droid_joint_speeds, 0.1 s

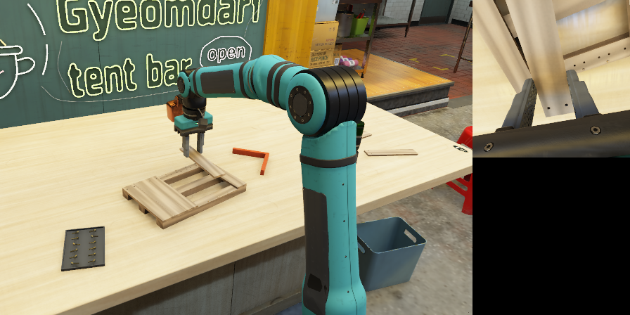R joints 6 11 99 0 70 -5, 749 -73 91, 1 -1 -100, 2 100 -1, 38. Base. Camera -274 584 725, 68 -56 -47, -60 -80 7

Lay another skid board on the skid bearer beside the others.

[-0.26, -0.05, 0.17, 0.02, -0.05, -0.02, 0.80, 0.000, 0.000, 0.00]
